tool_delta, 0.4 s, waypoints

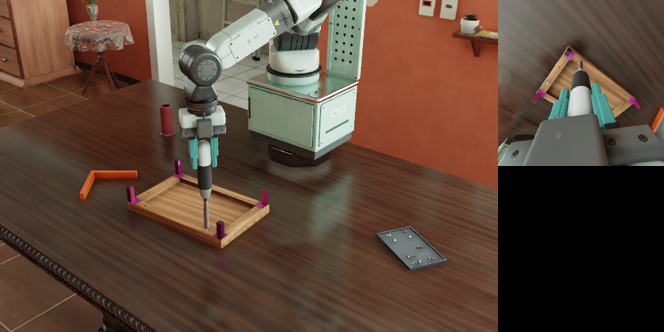R -104 605 1208, 0 100 1, -98 0 -22, 33. Camera 815, 0 46 89, 100 0 0

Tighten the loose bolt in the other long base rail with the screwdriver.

R500501504500500500467
